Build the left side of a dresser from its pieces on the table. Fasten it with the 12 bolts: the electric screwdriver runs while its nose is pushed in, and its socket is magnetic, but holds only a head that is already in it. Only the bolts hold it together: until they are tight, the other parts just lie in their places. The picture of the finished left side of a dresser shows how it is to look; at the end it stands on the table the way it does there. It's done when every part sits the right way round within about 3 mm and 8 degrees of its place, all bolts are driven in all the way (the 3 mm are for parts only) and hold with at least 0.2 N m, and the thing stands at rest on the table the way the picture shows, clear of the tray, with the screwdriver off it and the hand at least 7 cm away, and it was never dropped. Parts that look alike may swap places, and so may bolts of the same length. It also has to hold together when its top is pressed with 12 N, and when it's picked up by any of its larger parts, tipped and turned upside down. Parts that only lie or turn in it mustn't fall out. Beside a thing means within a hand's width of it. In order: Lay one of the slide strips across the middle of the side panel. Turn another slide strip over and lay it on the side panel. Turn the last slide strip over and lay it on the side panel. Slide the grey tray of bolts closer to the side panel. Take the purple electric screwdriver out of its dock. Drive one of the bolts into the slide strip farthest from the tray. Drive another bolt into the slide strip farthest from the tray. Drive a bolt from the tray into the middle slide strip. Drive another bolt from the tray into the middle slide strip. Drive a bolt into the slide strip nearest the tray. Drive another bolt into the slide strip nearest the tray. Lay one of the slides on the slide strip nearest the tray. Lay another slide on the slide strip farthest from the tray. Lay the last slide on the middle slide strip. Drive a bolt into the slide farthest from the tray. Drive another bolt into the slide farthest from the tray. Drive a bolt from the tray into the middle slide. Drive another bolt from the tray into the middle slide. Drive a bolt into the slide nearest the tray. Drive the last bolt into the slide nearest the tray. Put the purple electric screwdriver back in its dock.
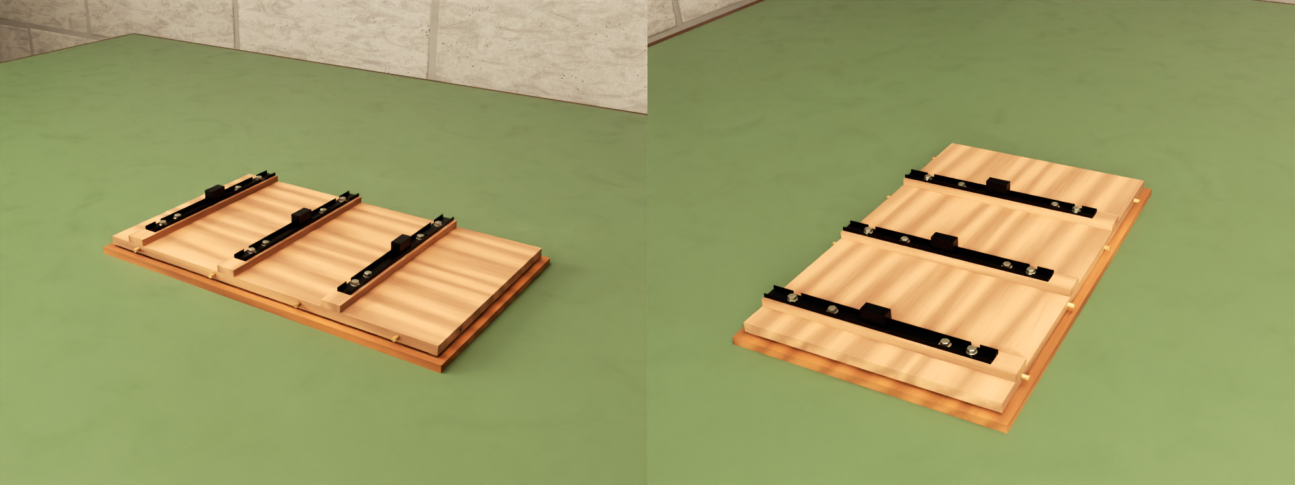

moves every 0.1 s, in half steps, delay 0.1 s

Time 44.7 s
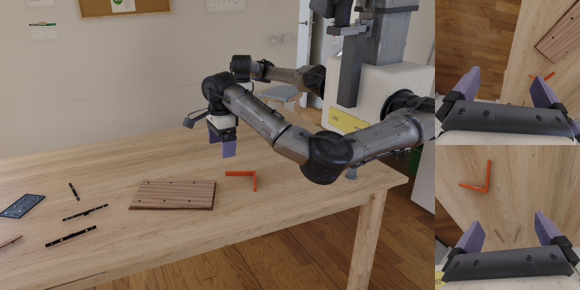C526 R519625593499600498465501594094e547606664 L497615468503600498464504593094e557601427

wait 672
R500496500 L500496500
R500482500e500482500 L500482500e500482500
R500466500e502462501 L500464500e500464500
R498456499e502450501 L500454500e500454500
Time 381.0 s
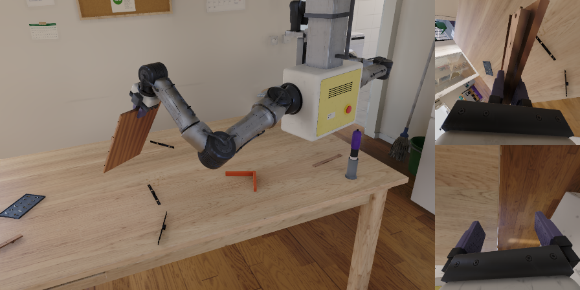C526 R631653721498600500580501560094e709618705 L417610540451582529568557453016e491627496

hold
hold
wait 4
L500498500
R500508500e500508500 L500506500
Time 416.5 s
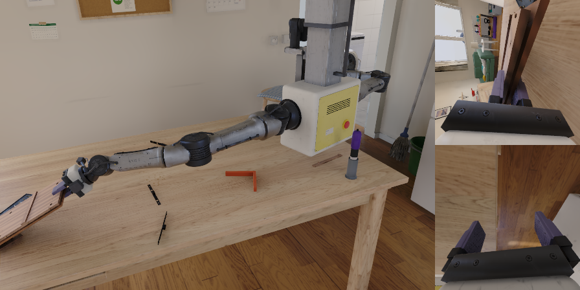C526 R631670721498600500580501560094e709636705 L352660487414542472541591511016e475635510

Re501492498 L533474477502500494500
L536474477502498494500e529504466
Re499510502 L537474475502500494500
L536470480503500492500e522500474
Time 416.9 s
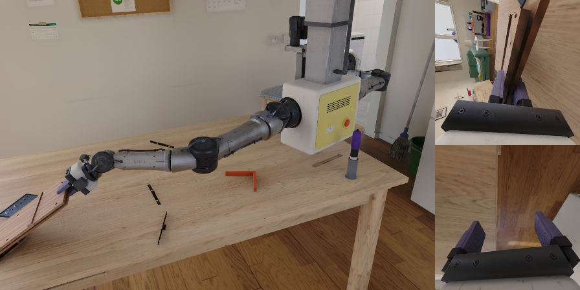C526 R631669721498600500580501560094e710633704 L359655482417549473547587513016e481637504

Re499512502 L532474482502500491500
L523472490502500494500e511490486
Re499514502 L513480493501500496500
L500472500501500498500e492484504
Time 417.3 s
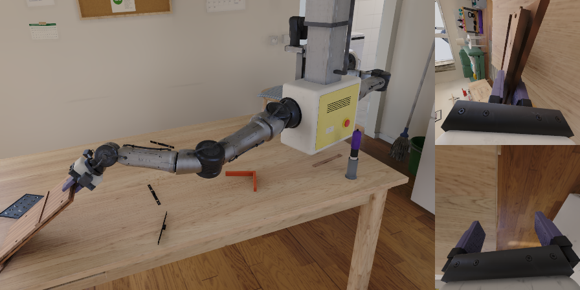C526 R631669721498600500580501560094e710633704 L366650479421556475554583515016e484637501

Re499514502 L490472500
L489460504e486480512
Re499514502 L499460502
L514456508498500509500e516496482
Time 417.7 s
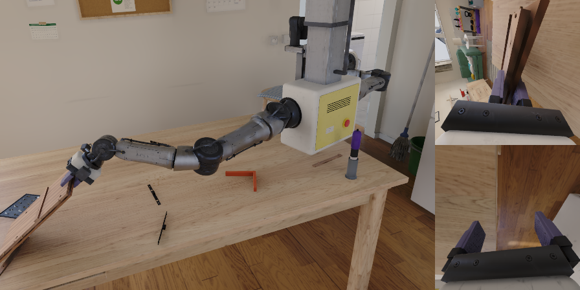C526 R631669721498600500580501560094e710633704 L365644479423558475556581516016e481635503

Re499514502 L537474514496500512500
L560480524495502516500e569520440
Re499514502 L582498528495500516500
L590500534495502519500e595528437
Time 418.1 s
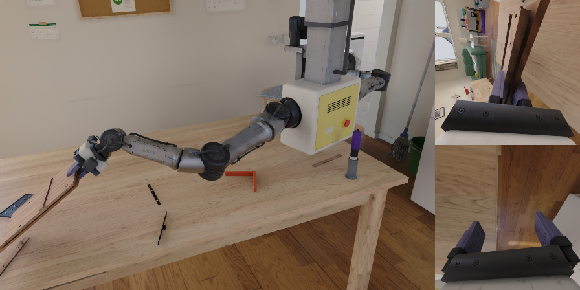C526 R631669721498600500580501560094e710633704 L375639483419551473550586514016e494641493

Re499514502 L594510532496502518500
L593506534495502519500
L597512535495500519500
L593508537495502519500
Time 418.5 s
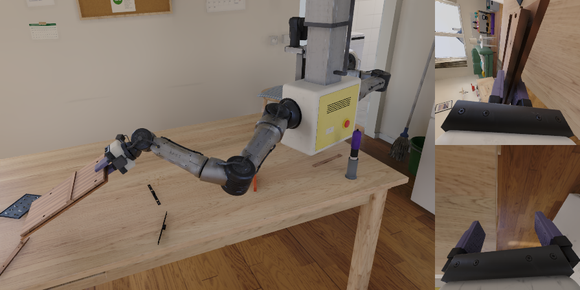C526 R631670721498600500580501560094e709635704 L395640490413540471539592511016e514649483

L581508533496502515500e569536483
Re500500500 L563504526497502513500
L542500518499500512500e535524497
L523500510498500509500
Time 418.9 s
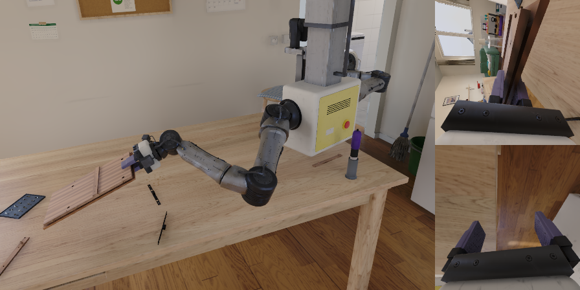C526 R631669721498600500580501560094e709635704 L412641497410532471531595509016e526654480

hold
hold
hold
hold
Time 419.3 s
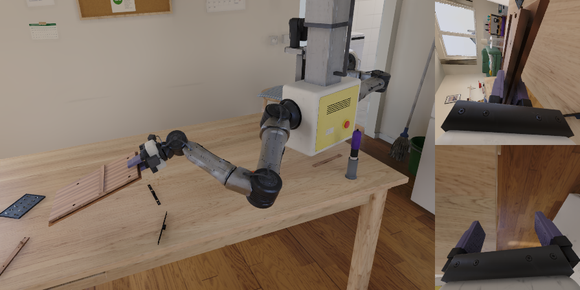C526 R631670721498600500580501560094e709636705 L414642498409531471530595509016e527655480

hold
hold
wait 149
L492490497498500503500
L484484495500500500500
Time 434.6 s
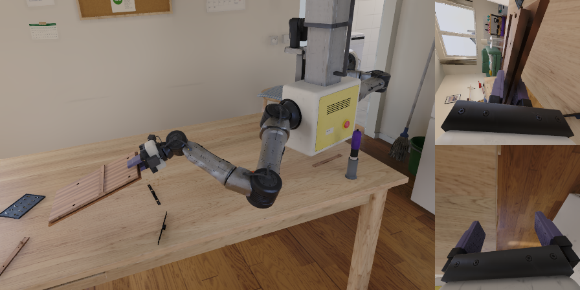C526 R631670721498600500580501560094e709636705 L413642498410531471530595508016e527655480

L467470484502498494500e462474503
Re501494498 L451458475503498490500
L441446469504498485500e431452514
Re501494498 L436442465505496481500
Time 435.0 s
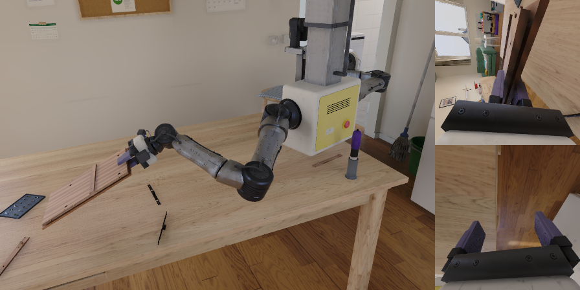C526 R631669721498600500580501560094e709635704 L404635493414543471541590512016e516645482

L429450460504496482500e414456532
L423456455503496487500
L423484453502496494500
L424508451500494500500e436484536
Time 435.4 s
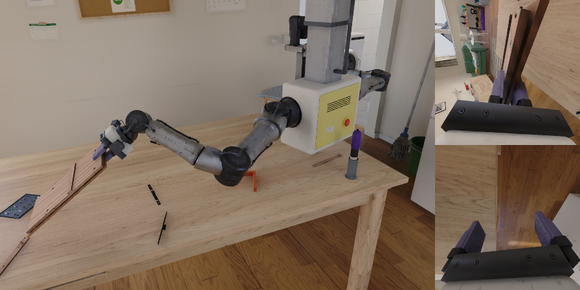C526 R631670721498600500580502560094e709634704 L388628484422556471553583517016e499636489

Re500502500 L427532451498494506500
L429546455496494512500
L433556456495494514500
L439558461493494512500
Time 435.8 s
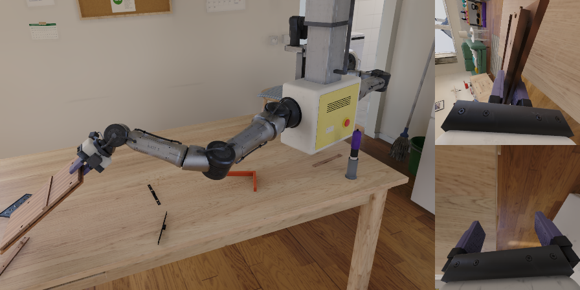C526 R631670721498600500580501560094e709635704 L373637474421551468548586517016e489635496

L452558468494496511500
L462552473497496508500
L472542478499498502500
L477530484498498499500
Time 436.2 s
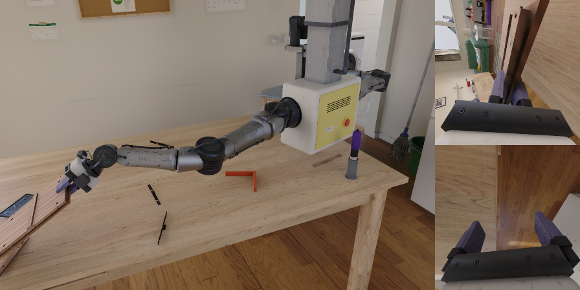C526 R631670721498600500580501560094e709635704 L364649468420549465546587517016e482634502

L480524490498498499500e467498535
Re500500500 L485520491501500498500
L489518494501500498500
L498510493498500499500
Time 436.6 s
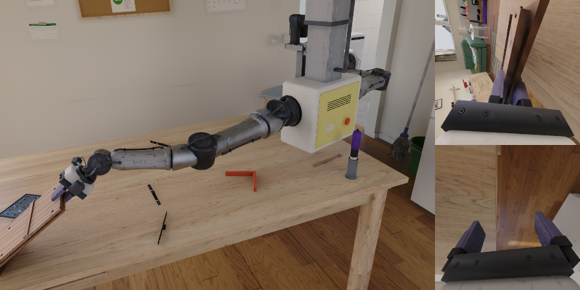C526 R631670721498600500580501560094e709635704 L361654467422552466548586518016e476635508

L508494499500498497500e504488495
Re500500500 L520490503502498494500
L534486511502500491500e532504462
Re499514502 L549486515502500491500
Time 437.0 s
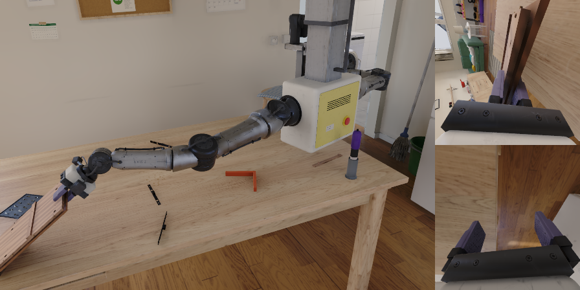C526 R631670721498600500580502560094e710634704 L365652468423554465551584519016e481636504

L560482527506498489500e553500448
Re499514502 L567484537505496491500
L568482553503492490500e549496457
Re499514502 L565486560503486492500
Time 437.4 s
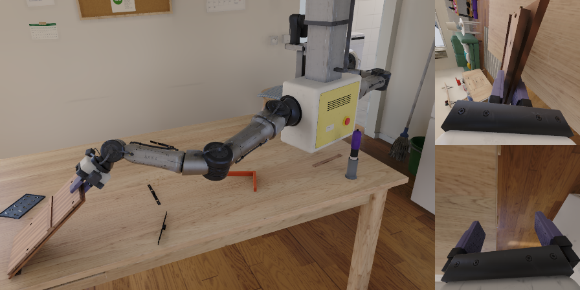C526 R631670721498600500580502560094e709635704 L379649475429560463555580524016e493638494

L558484573506480492500e522488482
L549490584505476494500
L541490590505474494500
L537490589505476496500
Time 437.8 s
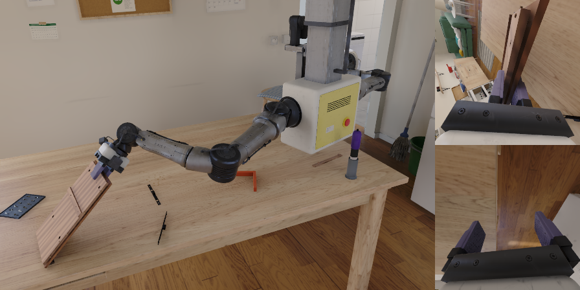C526 R631670721498600500580501560094e709634704 L390646491439564452552577536016e495636491

L540490582505484496500e483498509
Re500504500 L548488572505492496500
L565490553504504495500e518510486
Re503488500 L584490535505516494500
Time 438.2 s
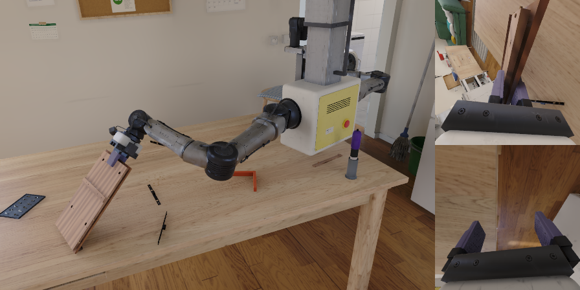C526 R631669721498600501580501560094e709636705 L401644507445567451552574542016e496635491

L596492516504522495500e565528462
Re501486498 L599486509503528492500
L599488503501530496500e577530466
Re501494498 L598488501503530492500
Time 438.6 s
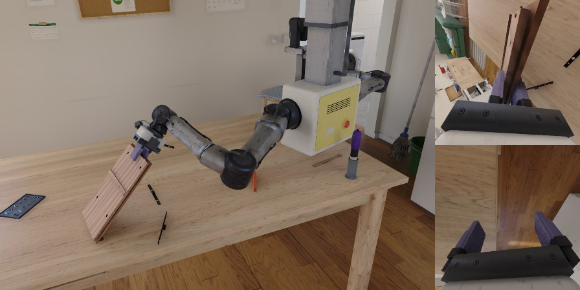C526 R631669721498600500580501560094e709636705 L422642509439570463562572533016e512640483

L596490494502530494500e578532475
Re501490498 L594490487502528494500
L585492488501522493500e567528486
Re501486498 L575486492501516493500
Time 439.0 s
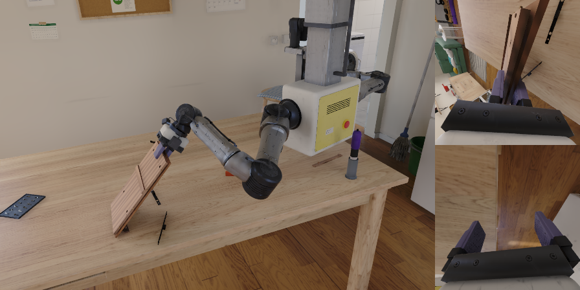C526 R632669721498600501580501560094e709636705 L442640508436574477571568521016e529646478

L561490499501510496500e536516495
Re501486498 L555488505501506493500
L542494508500504497500e516510499
Re503486500 L531492506501502496500
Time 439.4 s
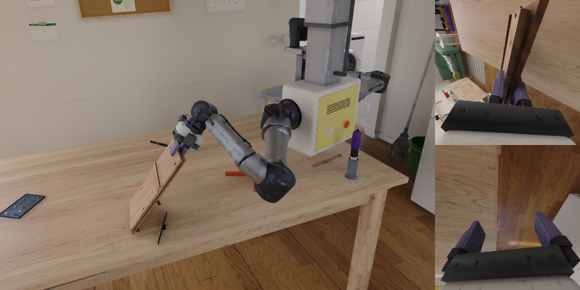C526 R631669721498600501580501560094e709636705 L453638509438576480574565517016e537647477

L512494504
L497484500
L482476496500502500500
L471464492e463482502
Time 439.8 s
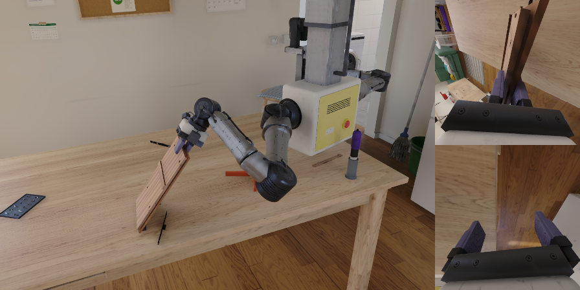C526 R632670721498600500580501560094e709635704 L454636509440578482576563517016e535646477

Re500500500 L465458490
L465458490e462478506
L474466495
L484482498e489480501
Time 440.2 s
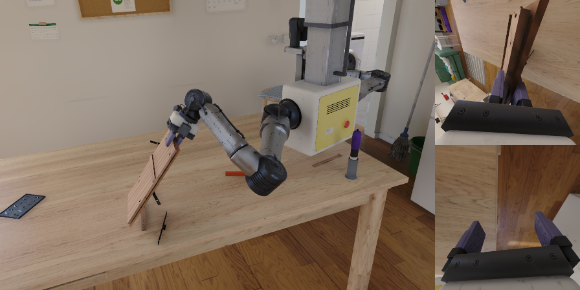C526 R631670721498600500580501560094e709636705 L447628507440578482576563517016e527641478

L491486498
hold
hold
hold
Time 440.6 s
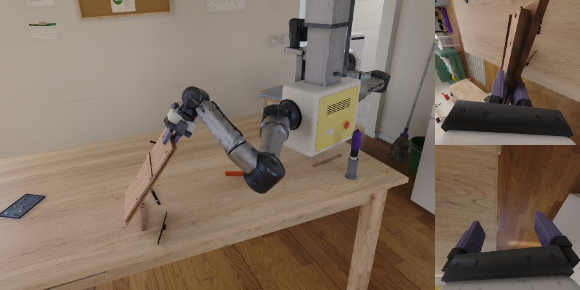C526 R631670721498600500580501560094e709636705 L446627507440578482576563517016e527639477

hold
L498498499500500503500
hold
hold
L500496500
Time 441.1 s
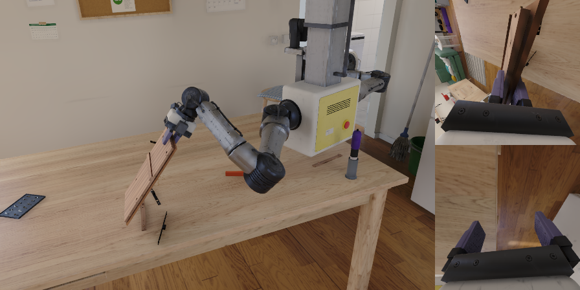C526 R631670721498600500580501560094e709636705 L446627507440578482576563517016e527639477

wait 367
L500494500
L499486502
L497476508499500504500
L488466521498502509500e489470501
L479462540499506514500e486460502
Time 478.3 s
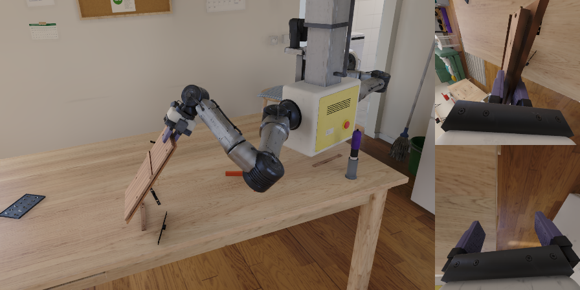C526 R631670721498600500580501560094e709636705 L446624508439577482575564517016e525636478

Re501494498 L471470561500510520500
L465478577499512524500e456492514
L460484593498512529500
L460492601499514530500
